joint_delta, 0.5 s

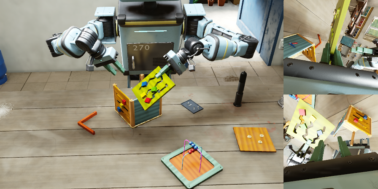R joints 111 42 -67 87 -59 96 73, 489 -159 403, -20 54 -82, -38 -81 -44, 38. L joints 103 45 -74 120 86 -47 96, 470 25 356, 28 -77 -57, 20 -54 82, 7. Torso joints 459. Base. Camera 1605 -61 1049, -82 0 -57, 2 100 -2

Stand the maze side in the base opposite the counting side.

L539476491503524431385493
